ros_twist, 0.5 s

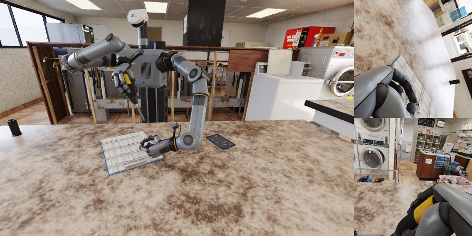R 535 163 1081, 16 48 -86, 99 -12 12, 26, tips 17 27 123, 26 70 124, 6 70 123, -14 42 56. L 550 220 855, -50 -87 -1, -75 43 51, 0, tips 17 -39 107, 24 -51 108, 6 -44 69, -13 -41 62. Base. Camera 1150 526 1245, -90 -23 -38, -26 97 2

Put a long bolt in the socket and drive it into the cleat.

right_twist: {linear: {x: 0.015, y: 0.035, z: -0.016}, angular: {x: -0.35, y: 0.08, z: -0.02}}
right_gripper: {position: 0.012}
right_thumb: {thumb_x: 0.000, thumb_y: 0.000, thumb_z: 0.000}
right_index: {index_x: 0.000, index_y: 0.000, index_z: 0.000}
right_middle: {middle_x: 0.000, middle_y: 0.000, middle_z: 0.000}
right_ring: {ring_x: 0.000, ring_y: 0.000, ring_z: 0.000}
left_twist: {linear: {x: 0.001, y: -0.001, z: 0.002}, angular: {x: 0.00, y: 0.00, z: 0.02}}
left_gripper: {position: 0.000}
left_thumb: {thumb_x: 0.000, thumb_y: 0.000, thumb_z: 0.000}
left_index: {index_x: 0.000, index_y: 0.000, index_z: 0.000}
left_middle: {middle_x: 0.000, middle_y: 0.000, middle_z: 0.000}
left_ring: {ring_x: 0.000, ring_y: 0.000, ring_z: 0.000}
cmd_vel: {linear: {x: 0.000, y: 0.000}, angular: {z: 0.000}}
